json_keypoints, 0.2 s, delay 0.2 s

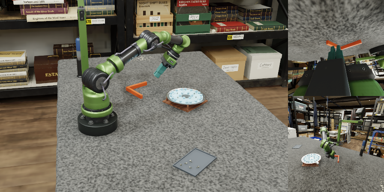R 349 352 836, -60 4 -80, -6 -100 -1, 6. Camera -90 -1337 1534, 19 88 -43, 98 -21 1
{"arm": {"points": [420.8, 347.5, 931.6, 349.5, 365.3, 835.8, 348.0, 339.1, 835.6]}}

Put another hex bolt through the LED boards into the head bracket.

{"arm": {"points": [421.9, 304.6, 969.4, 387.4, 312.8, 854.1, 390.7, 287.8, 854.1]}}
